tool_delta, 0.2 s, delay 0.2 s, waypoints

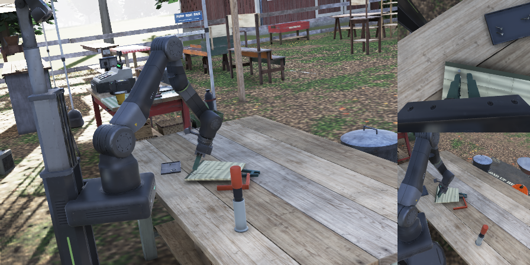R -93 681 1865, -42 91 4, 10 0 99, 13. Base. Camera 740, -3 27 96, 99 11 0

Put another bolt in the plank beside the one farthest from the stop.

R508523506489481528497 B500499500
